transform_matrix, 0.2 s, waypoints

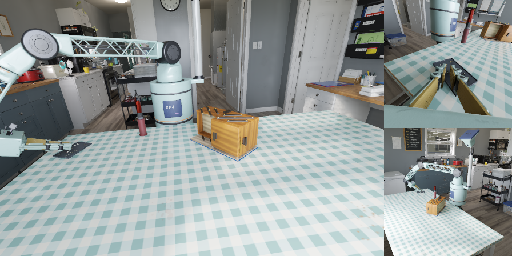R 453 -547 27, -48 77 -42, 85 53 0, 14. Base. Camera 1326 29 430, -92 7 -39, 10 99 -6
matrix: -0.223 0.850 -0.477 0.453 0.361 0.526 0.770 -0.547 0.906 0.000 -0.424 0.027; gripper: 0.014
base: 0.000 0.000 0.000

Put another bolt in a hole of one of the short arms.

matrix: -0.225 0.850 -0.476 0.454 0.363 0.526 0.769 -0.547 0.904 0.000 -0.428 0.026; gripper: 0.000
